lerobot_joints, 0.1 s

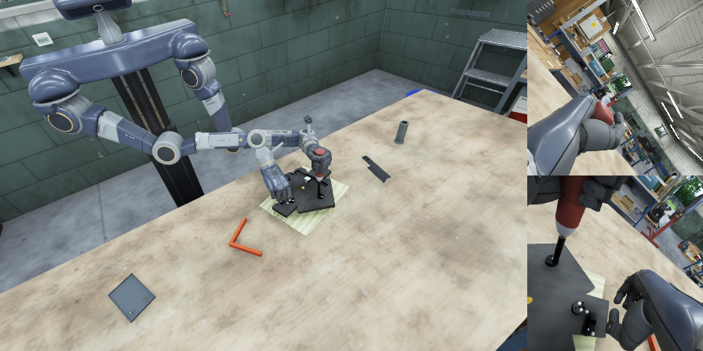R joints -60 61 -10 22 -26 -68 73, 454 293 118, -1 0 -100, 100 0 -1, 1, tips 17 35 106, 18 59 107, 7 44 74, -10 40 66, -21 39 60. L joints 38 20 18 65 96 -81 -7, 517 378 271, 46 -88 16, -87 -47 -10, 0, tips 36 -63 103, 20 -35 71, 5 -34 70, -9 -31 65, -21 -30 62. Torso joints 649. Base. Camera 1007 -14 829, -67 30 -68, 51 85 -12
{"right_j1.pos": -59.8, "right_j2.pos": 60.6, "right_j3.pos": -9.9, "right_j4.pos": 22.4, "right_j5.pos": -26.5, "right_j6.pos": -68.5, "right_j7.pos": 72.6, "right_grip.pos": 1, "right_thumb_x.pos": 17.4, "right_thumb_y.pos": 34.9, "right_thumb_z.pos": 106.2, "right_index_x.pos": 18.3, "right_index_y.pos": 58.8, "right_index_z.pos": 107.5, "right_middle_x.pos": 6.7, "right_middle_y.pos": 43.9, "right_middle_z.pos": 74.3, "right_ring_x.pos": -9.8, "right_ring_y.pos": 40.0, "right_ring_z.pos": 65.7, "right_little_x.pos": -21.2, "right_little_y.pos": 38.9, "right_little_z.pos": 59.8, "left_j1.pos": 37.7, "left_j2.pos": 20.2, "left_j3.pos": 18.4, "left_j4.pos": 65.3, "left_j5.pos": 96.2, "left_j6.pos": -80.8, "left_j7.pos": -6.7, "left_grip.pos": 0, "left_thumb_x.pos": 35.9, "left_thumb_y.pos": -62.7, "left_thumb_z.pos": 102.6, "left_index_x.pos": 19.5, "left_index_y.pos": -34.8, "left_index_z.pos": 71.4, "left_middle_x.pos": 5.4, "left_middle_y.pos": -33.7, "left_middle_z.pos": 70.1, "left_ring_x.pos": -9.2, "left_ring_y.pos": -30.7, "left_ring_z.pos": 64.7, "left_little_x.pos": -21.4, "left_little_y.pos": -30.1, "left_little_z.pos": 62.1, "t1.pos": 649.4, "forward.pos": 0.0, "left.pos": 0.0, "turn_left.pos": 0.0}

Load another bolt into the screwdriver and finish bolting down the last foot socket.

{"right_j1.pos": -59.9, "right_j2.pos": 60.8, "right_j3.pos": -9.9, "right_j4.pos": 22.1, "right_j5.pos": -26.5, "right_j6.pos": -68.4, "right_j7.pos": 72.7, "right_grip.pos": 2, "right_thumb_x.pos": 17.4, "right_thumb_y.pos": 35.0, "right_thumb_z.pos": 106.2, "right_index_x.pos": 18.1, "right_index_y.pos": 58.7, "right_index_z.pos": 107.4, "right_middle_x.pos": 6.6, "right_middle_y.pos": 44.2, "right_middle_z.pos": 74.4, "right_ring_x.pos": -9.9, "right_ring_y.pos": 39.9, "right_ring_z.pos": 65.7, "right_little_x.pos": -21.1, "right_little_y.pos": 38.9, "right_little_z.pos": 59.8, "left_j1.pos": 37.6, "left_j2.pos": 20.2, "left_j3.pos": 18.6, "left_j4.pos": 64.2, "left_j5.pos": 96.6, "left_j6.pos": -80.9, "left_j7.pos": -7.1, "left_grip.pos": 1, "left_thumb_x.pos": 34.2, "left_thumb_y.pos": -65.4, "left_thumb_z.pos": 101.3, "left_index_x.pos": 21.1, "left_index_y.pos": -43.9, "left_index_z.pos": 56.2, "left_middle_x.pos": 5.5, "left_middle_y.pos": -46.8, "left_middle_z.pos": 59.3, "left_ring_x.pos": -10.9, "left_ring_y.pos": -43.7, "left_ring_z.pos": 54.8, "left_little_x.pos": -21.6, "left_little_y.pos": -39.0, "left_little_z.pos": 47.0, "t1.pos": 649.1, "forward.pos": -0.1, "left.pos": -0.1, "turn_left.pos": 0.0}
